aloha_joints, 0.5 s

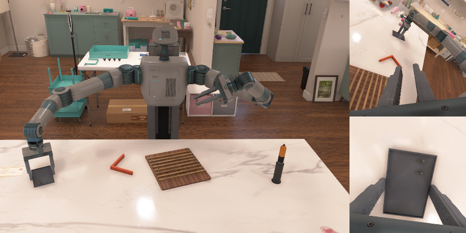R joints 79 56 -82 54 -95 86 -27, 665 -629 779, -1 0 -100, 41 -91 0, 96. L joints 77 53 -46 103 -49 73 8, 563 155 1149, -1 -91 -42, -70 -29 65, 24. Torso joints 597. Base. Camera 1974 -41 1775, -89 5 -45, 5 100 3
[1.337, 0.931, -0.797, 1.795, -0.859, 1.266, 0.141, 0.19, 1.382, 0.985, -1.423, 0.947, -1.652, 1.504, -0.474, 0.75, 0.597, 0.000, 0.000, 0.000]

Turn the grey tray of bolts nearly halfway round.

[1.345, 0.930, -0.795, 1.791, -0.855, 1.270, 0.146, 0.19, 1.417, 0.993, -1.469, 0.957, -1.622, 1.499, 0.039, 0.67, 0.592, 0.000, 0.000, 0.000]
